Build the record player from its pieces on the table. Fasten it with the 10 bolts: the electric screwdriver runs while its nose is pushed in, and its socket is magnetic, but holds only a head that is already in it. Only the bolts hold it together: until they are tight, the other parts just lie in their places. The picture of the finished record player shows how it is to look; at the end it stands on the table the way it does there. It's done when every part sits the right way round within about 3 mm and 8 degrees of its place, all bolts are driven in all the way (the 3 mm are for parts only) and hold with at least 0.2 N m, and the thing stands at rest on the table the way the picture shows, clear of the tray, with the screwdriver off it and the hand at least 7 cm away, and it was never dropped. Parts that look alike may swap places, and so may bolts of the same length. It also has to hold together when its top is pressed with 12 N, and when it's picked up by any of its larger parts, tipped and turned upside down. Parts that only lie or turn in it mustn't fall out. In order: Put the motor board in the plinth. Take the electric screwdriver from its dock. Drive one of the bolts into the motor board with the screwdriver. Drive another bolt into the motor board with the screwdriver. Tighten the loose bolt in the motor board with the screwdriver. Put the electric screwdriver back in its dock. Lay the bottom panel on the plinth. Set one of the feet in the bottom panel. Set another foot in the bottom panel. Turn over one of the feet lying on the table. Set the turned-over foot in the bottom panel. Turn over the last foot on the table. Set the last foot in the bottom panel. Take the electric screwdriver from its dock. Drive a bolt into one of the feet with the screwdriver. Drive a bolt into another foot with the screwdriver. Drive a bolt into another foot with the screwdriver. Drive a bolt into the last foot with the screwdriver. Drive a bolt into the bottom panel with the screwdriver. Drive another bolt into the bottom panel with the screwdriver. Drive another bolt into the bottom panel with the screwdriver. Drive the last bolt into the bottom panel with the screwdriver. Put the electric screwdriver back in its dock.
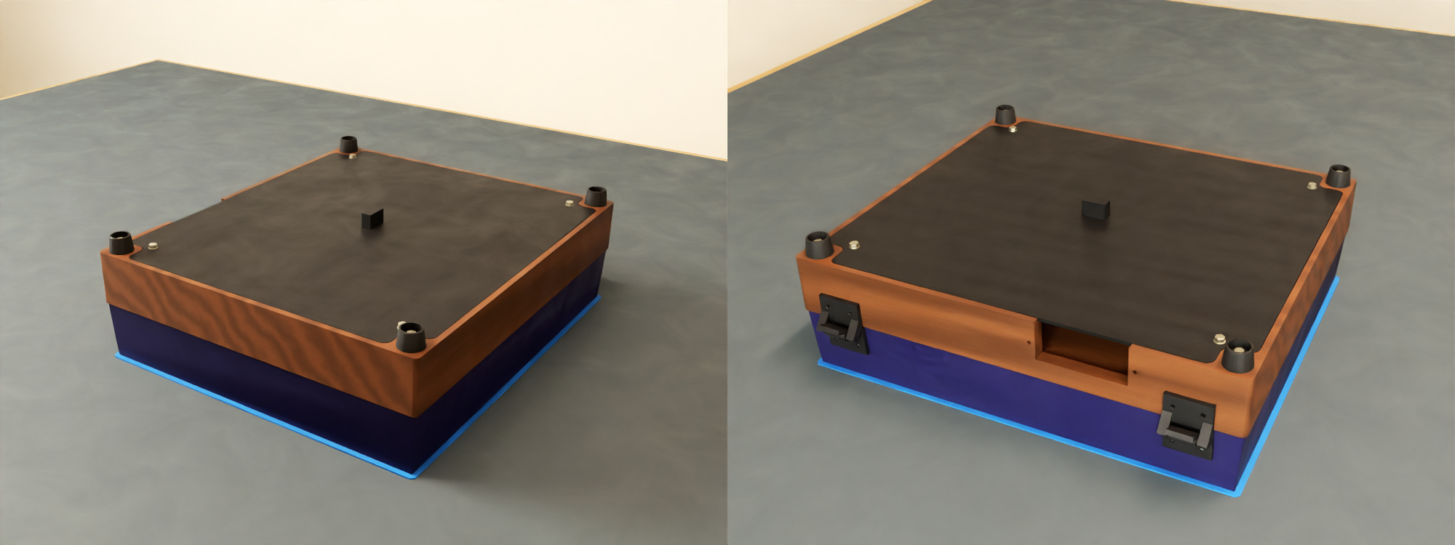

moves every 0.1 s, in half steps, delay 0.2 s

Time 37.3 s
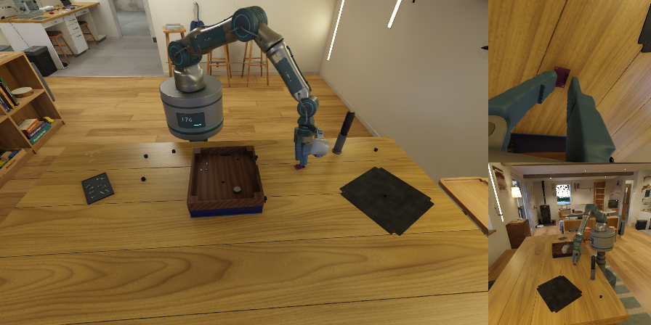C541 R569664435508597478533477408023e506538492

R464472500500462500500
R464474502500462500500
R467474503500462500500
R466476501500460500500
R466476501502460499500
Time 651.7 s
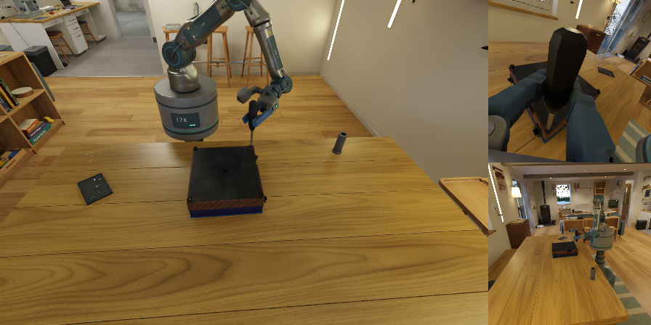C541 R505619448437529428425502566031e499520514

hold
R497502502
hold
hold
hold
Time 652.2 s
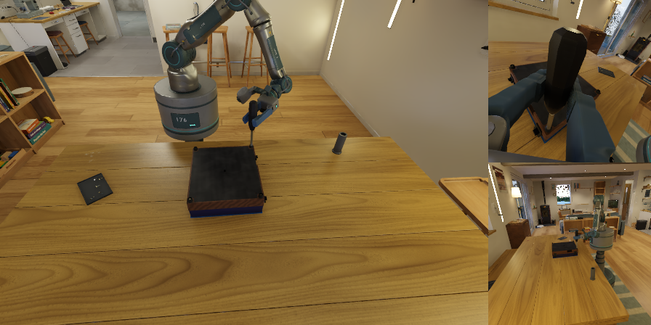C541 R505619448438529428425502566031e499520514

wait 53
R497496502
R497484502
R497478502
R496474501
R484472499
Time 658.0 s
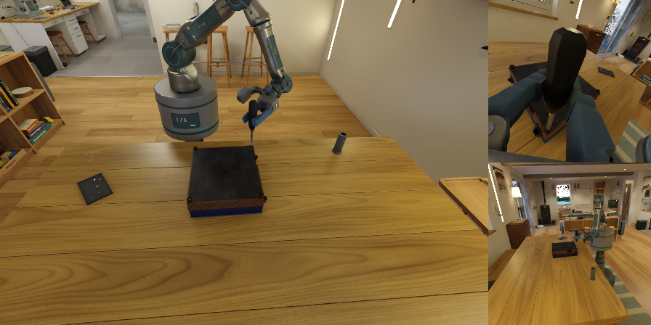C541 R505618448438529428425502566031e499519515

R468470494499502498500
R445472487498504497500
R424476480495506494500
R407484478497506492500
R399492477497506492500
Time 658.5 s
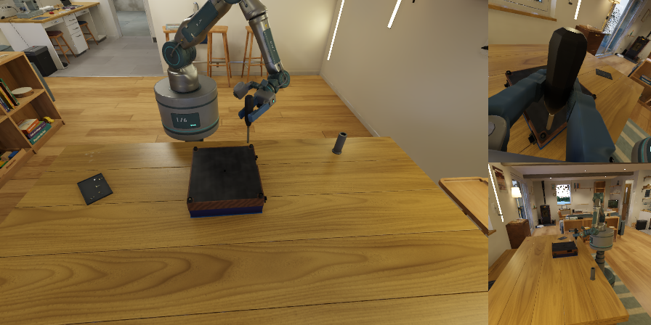C541 R498612445437530428426504567031e491512513

R393496476495506494500
R395498475496506495500
R397500473498506494500
R397502473498506494500
R394502473498506494500
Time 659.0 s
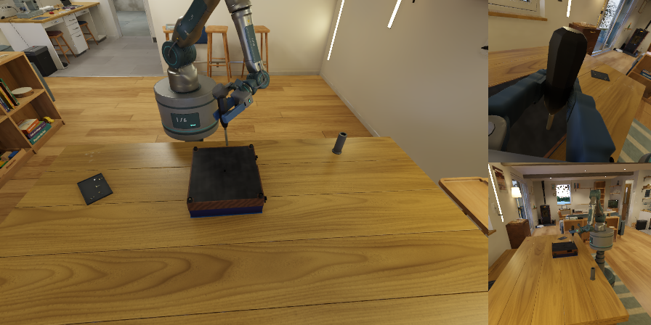C541 R474611439435531430429509570031e481506508

R394504473498506494500
R394504473498508494500
R395506472498506494500
R398508472498506494500
R398510472499506496500
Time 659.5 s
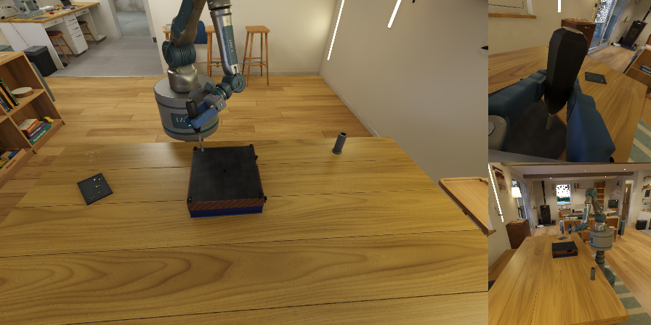C541 R448613432433533433434514574031e468502499

R397512471499506496500
R397512471501506494500
R395512472501508494500
R397512471500508493500
R397514468500506493500
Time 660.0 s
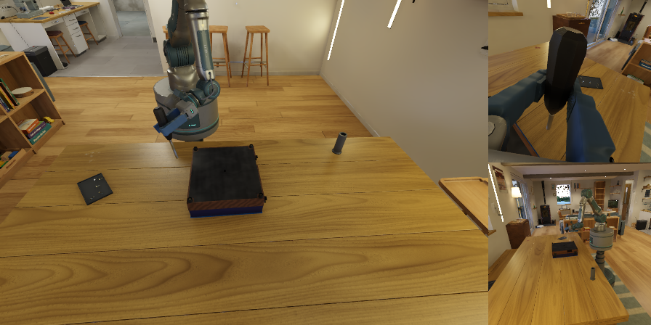C541 R419617423431537437439517577031e450502487

R397516468501506494500
R397518468501506494500
R400520465501506494500
R402520467502506493500
R403520469504508495500
